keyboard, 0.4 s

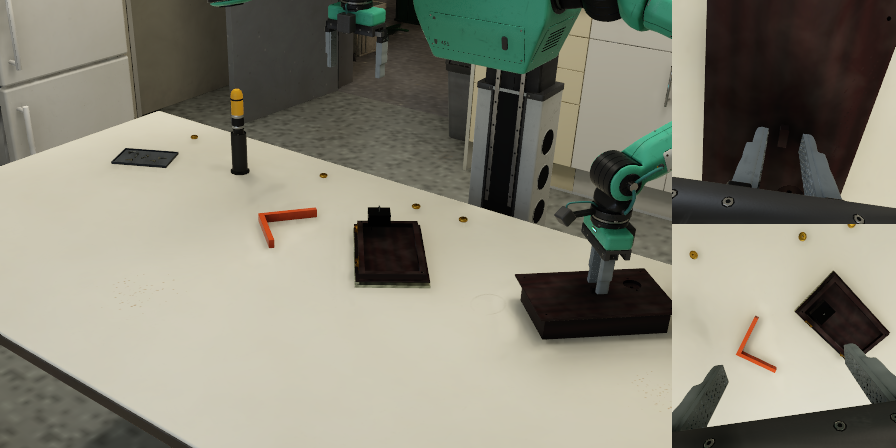R 44 502 1704, 0 100 1, 80 0 -60, 110. L 479 787 1329, -1 100 0, -10 0 99, 30. Base. Camera 860, 0 45 89, 100 -1 0

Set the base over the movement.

L> f6
